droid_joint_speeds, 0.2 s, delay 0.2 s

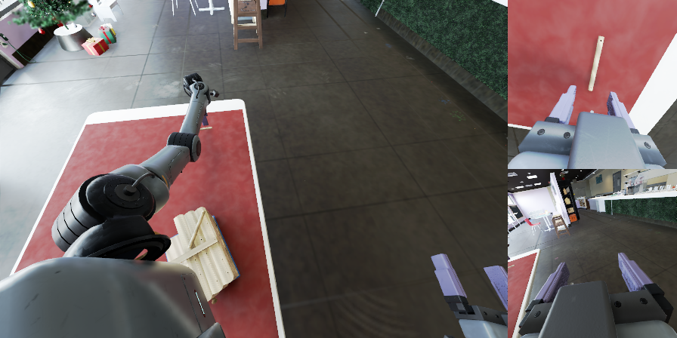R joints 35 68 -40 119 -15 -1 73, 572 -188 331, 70 70 -16, 71 -71 0, 94. L joints 33 41 40 45 35 -97 69, 354 795 74, 0 0 -100, 36 93 0, 60. Torso joints 384. Base. Head 57 60. Camera 196 56 740, 27 42 -87, 84 -54 0

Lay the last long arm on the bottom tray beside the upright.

[0.00, 0.00, 0.00, 0.00, 0.00, 0.00, 0.00, 0.00, -0.02, -0.01, 0.08, -0.04, -0.02, 0.08, -0.03, 0.42, 0.000, 0.000, 0.000, 0.00, 0.00, 0.00]
